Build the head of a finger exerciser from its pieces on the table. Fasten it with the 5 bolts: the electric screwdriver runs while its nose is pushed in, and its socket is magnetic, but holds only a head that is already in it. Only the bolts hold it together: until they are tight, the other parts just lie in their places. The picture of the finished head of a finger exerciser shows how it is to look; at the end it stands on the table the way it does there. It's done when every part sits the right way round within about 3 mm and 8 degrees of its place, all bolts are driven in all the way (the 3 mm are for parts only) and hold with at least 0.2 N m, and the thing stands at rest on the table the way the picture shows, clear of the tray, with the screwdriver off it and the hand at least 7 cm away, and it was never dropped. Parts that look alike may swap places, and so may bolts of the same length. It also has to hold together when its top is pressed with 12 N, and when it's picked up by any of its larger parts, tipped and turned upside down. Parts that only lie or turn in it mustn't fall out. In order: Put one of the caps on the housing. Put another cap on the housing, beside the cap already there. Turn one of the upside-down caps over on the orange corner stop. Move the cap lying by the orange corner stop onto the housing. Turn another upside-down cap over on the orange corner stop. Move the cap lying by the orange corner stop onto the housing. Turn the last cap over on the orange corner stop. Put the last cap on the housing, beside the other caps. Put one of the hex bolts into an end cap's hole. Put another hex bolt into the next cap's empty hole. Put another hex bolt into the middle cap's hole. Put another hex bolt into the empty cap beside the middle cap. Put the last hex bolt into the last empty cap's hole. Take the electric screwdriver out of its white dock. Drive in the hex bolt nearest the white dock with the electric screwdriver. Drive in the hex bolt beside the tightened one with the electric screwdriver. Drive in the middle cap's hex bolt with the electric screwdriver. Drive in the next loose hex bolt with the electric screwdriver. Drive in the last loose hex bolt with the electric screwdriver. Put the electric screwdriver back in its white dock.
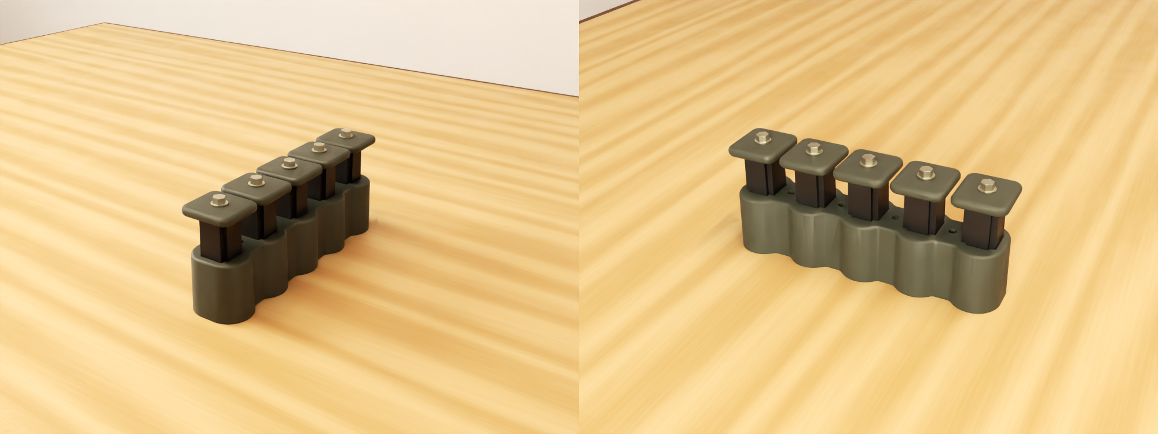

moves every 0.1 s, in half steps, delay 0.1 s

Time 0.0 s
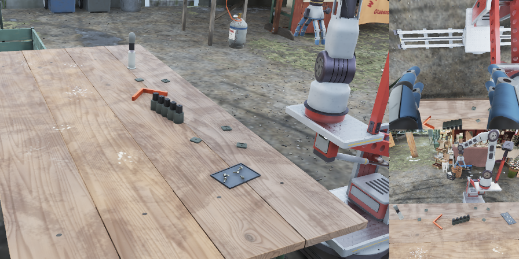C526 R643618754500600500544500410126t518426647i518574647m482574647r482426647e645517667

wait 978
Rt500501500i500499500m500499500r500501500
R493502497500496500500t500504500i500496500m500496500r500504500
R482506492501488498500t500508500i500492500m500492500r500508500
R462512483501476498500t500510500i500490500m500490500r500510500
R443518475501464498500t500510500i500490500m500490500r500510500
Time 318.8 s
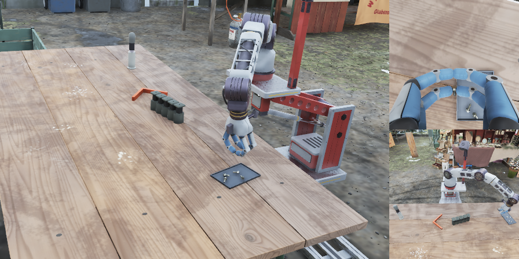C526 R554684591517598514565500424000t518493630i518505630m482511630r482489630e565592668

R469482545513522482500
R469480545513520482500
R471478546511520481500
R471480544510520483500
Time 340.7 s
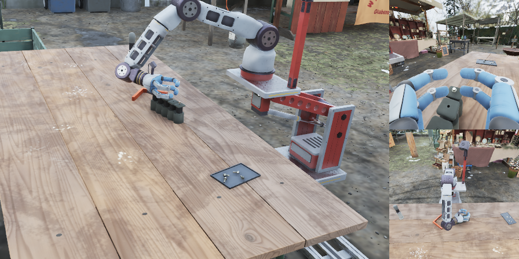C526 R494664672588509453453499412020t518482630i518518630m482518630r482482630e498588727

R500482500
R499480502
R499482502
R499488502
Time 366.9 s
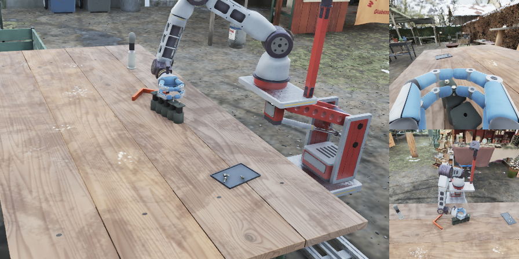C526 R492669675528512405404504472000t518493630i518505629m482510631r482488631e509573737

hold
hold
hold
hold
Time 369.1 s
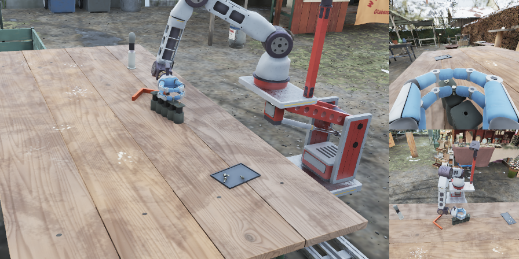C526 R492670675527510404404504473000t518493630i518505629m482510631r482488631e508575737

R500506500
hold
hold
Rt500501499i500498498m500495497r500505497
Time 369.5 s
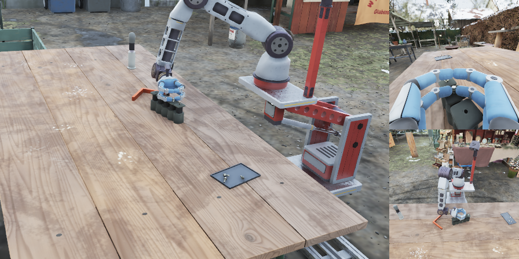C526 R492671675528509404404504473000t518493630i518505629m482510631r482488631e507577737

Rt500495500i500505500m500501499r500500499
Rt500490502i500512501m500506500r500495500
Rt500490502i500512501m500508500r500493500
Rt500494500i500509501
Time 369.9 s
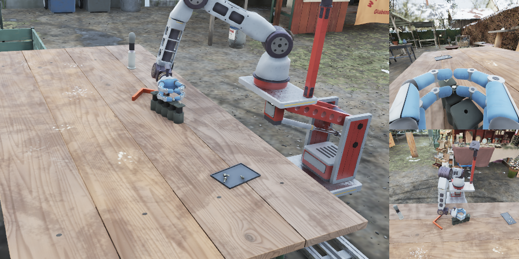C526 R492671675528509404404504473005t518488630i518509629m482512630r482488630e507577737

Rr500497500
Rm500501500
hold
R499500502t500500501
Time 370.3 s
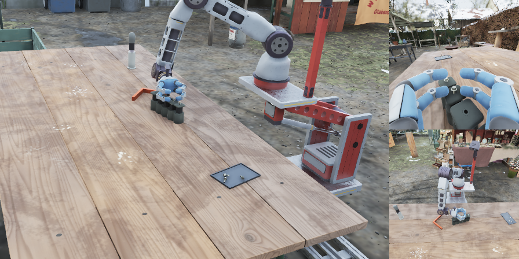C526 R492671675528509404404504473020t518482630i518518630m482518631r482482630e507577737

R498498505
R497494512502500501500
R496488518504500502500
R494480524
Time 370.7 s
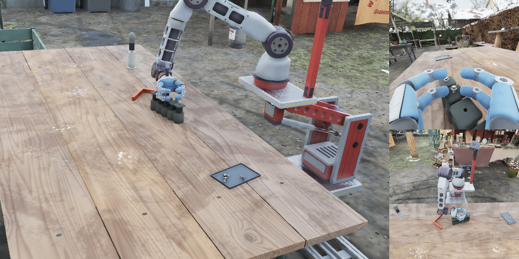C526 R491671676527509404404504473020t518482631i518518630m482518631r482482630e508576738

R493474525
R493472521
R495476515
R498486510
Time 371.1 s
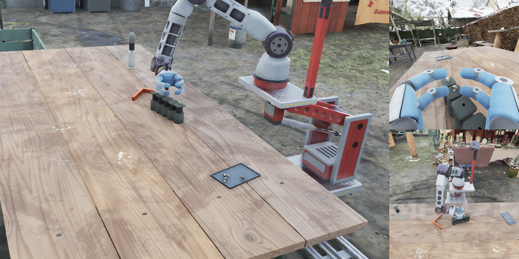C526 R490665681527511404404504473020t518482631i518518630m482518631r482482630e510571741

hold
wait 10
Rt500501500
R501500498t500504500i500496500m500496500r500504500
R502502496t500505500i500495500m500495500r500505500
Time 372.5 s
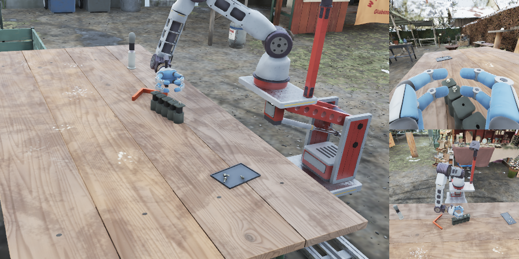C526 R490664682527511404404504473019t518483631i518518630m482518631r482482630e511571742

R506504492m500495500r500505500
R508506486t500503500i500495500m500495500r500505500
R511506481t500503500i500495500m500495500r500505500
R512506479t500503500i500495500m500495500r500505500
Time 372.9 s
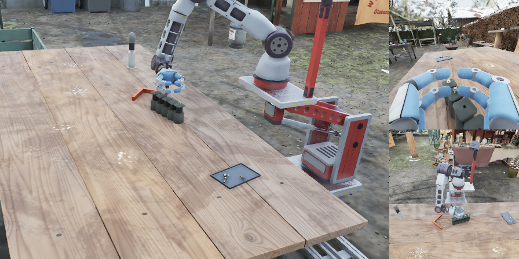C526 R491665681527510404404504473010t518487631i518513630m482513631r482487630e510571741

R514508478t500504500i500495500m500495500r500505500
R514508480t500504500i500495500m500495500r500505500
R512508483t500504500i500496500m500495500r500504500
R508508486i500499500m500499500r500501500
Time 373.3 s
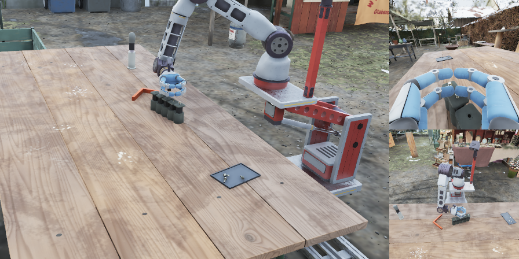C526 R493666676527511404404504473000t518492631i518507631m482507631r482493631e510571737

R505510489t500502498i500496498m500496498r500504498
R503510493t500504496i500492495m500492495r500508495
Ri500492496
R500504500
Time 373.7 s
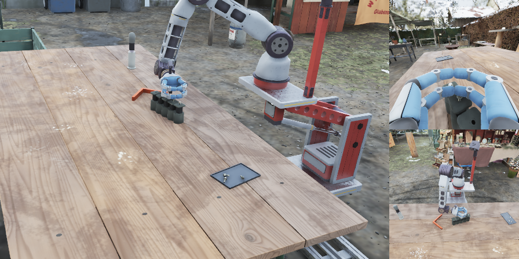C526 R495668674527510404404504473000t518493631i518505630m482506631r482494631e510573736

R498504504t500504498
R500502504
R499500506
R499498506r500506497
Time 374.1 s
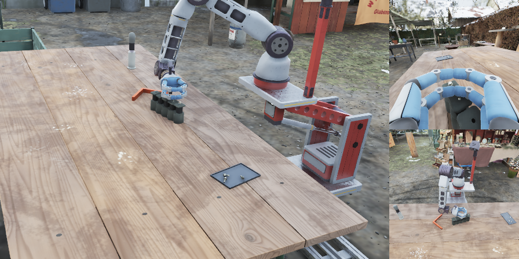C526 R495669675527511404404504473000t518494630i518504630m482505630r482495630e509573736

R499498506
R500496504
R498492504r500506497
R495490506
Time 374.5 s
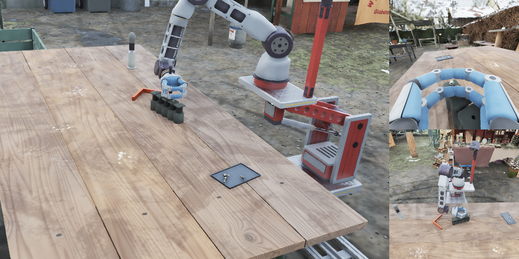C526 R495668676527511404404504473000t518494630i518503630m482505630r482495630e510572737

R491488511t500501499i500498498m500497498r500503498
R487488518t500495500i500506499m500505499r500496499
R486488522t500489502i500513500m500512500r500488500
R484490521t500488502i500514501m500513501r500487501
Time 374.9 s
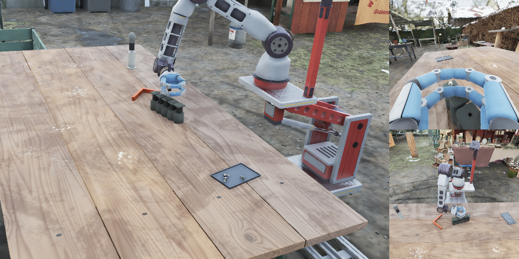C526 R493666678527511404404504473000t518493630i518504629m482505630r482495630e510571739

R486492516t500492500
R491496511
R495498506
hold
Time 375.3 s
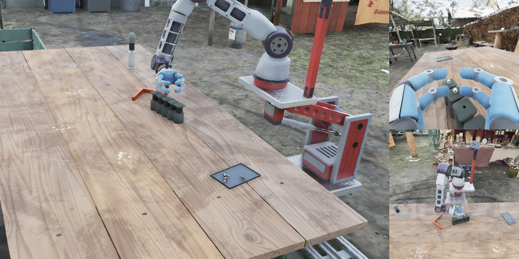C526 R490664681527511404404504473020t518482631i518518630m482518631r482483631e511571741

hold
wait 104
R502500496502498501500t500503500i500497500m500497500r500502500
R506498487504492500500t500503499i500496498m500496498r500504498
R512496473508484501500t500507497i500491495m500490495r500510495
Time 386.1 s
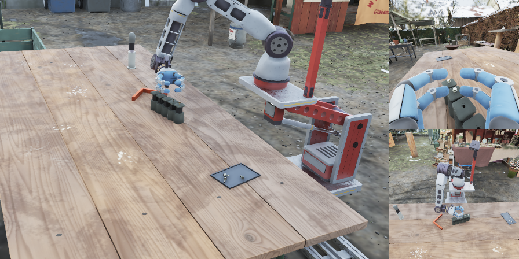C526 R491664681530512405404504471017t518484630i518516630m482516631r482484630e511570740

R519494454513474506500t500509495i500486492m500486492r500515492
R526494437517462510500t500508497i500489495m500489495r500511495
R533492423521454512500t500496503i500506504m500506504r500494504
R535492413522450514500
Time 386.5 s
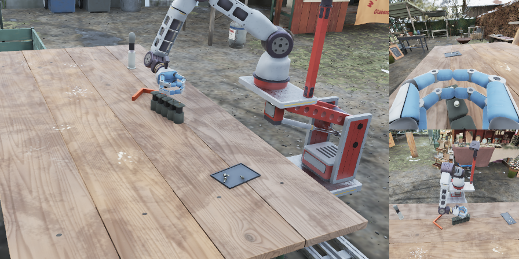C526 R496663669550524417414503449000t518491627i518506625m482507626r482493626e513567728

R537496407523448517500
R538502405522446519500i500504502
R542504407519448522500
R540508411516448523500
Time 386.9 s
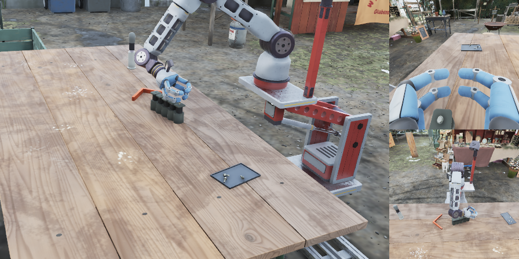C526 R505664651572543445438503421015t518484630i518515630m482515630r482485630e519567708

R539510412513448524500
R538512412511448525500
R540508411508448526500
R540510411507448527500
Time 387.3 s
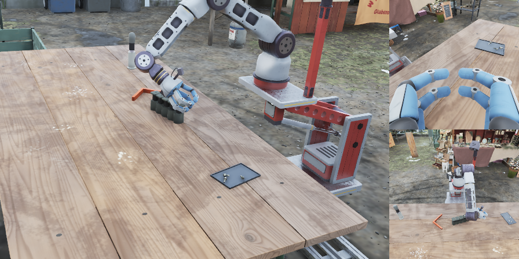C526 R512666636577557474466502406015t518484630i518515630m482515630r482485630e524569694

R539514412505448528500
R536516415503448528500
R535520417499448526500
R538522416497448527500
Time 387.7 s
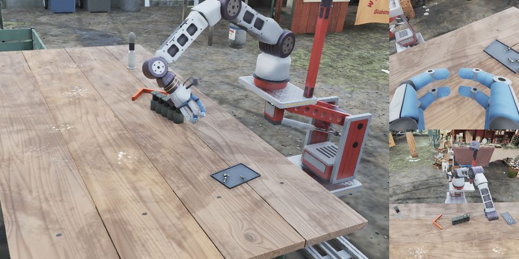C526 R520669620569572503503502400015t518484630i518515630m482515630r482485630e534575676

R541522420494448528500
R541518420492448527500
R536518420488450526500
R533520416487450525500
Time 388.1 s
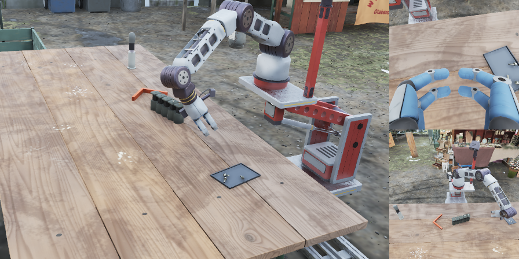C526 R528674604549584522539502408015t518484630i518515630m482515630r482485630e545582662

R531524413485448524500
R531526411483448523500
R534528414479448521500
R534530419478448519500
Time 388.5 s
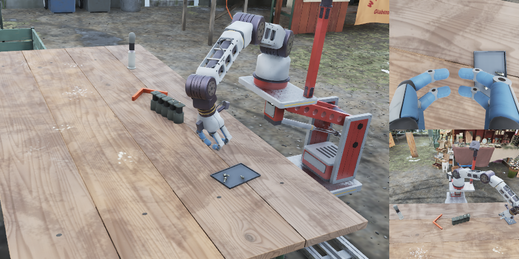C526 R533679586526593526569501428015t518484630i518515630m482515630r482485630e556590651

R532534420477448516500
R526534422476452515500
R523532429477456512500
R518528440481464509500
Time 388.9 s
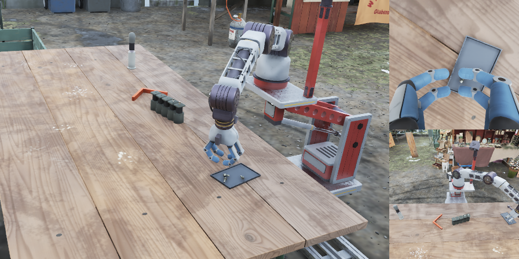C526 R540686568506599515591500459015t518484630i518515630m482515630r482485630e568598644

R514524458487474505500
R509512475490486502500
R503506488495494502500
R502500496497498501500
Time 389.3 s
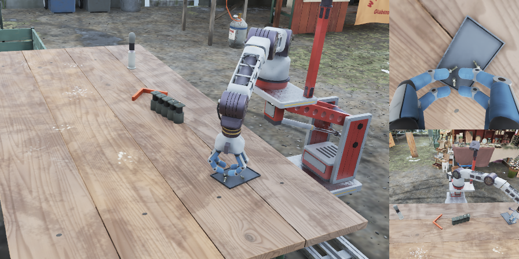C526 R542690562503600509596500471015t518484630i518515630m482515630r482485630e570601642

hold
hold
hold
hold
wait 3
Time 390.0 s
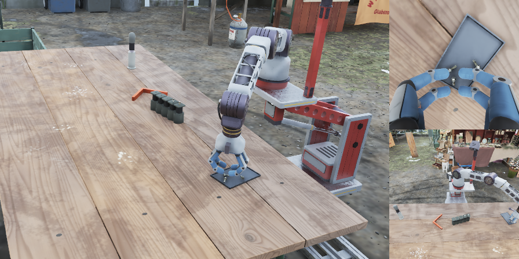C526 R542690562502600508596500472015t518484630i518515630m482515630r482485630e570600642

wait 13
R500502500
R499506502503500499500
R498510504505500498500
R499516506508500497500
R499518506508498497500
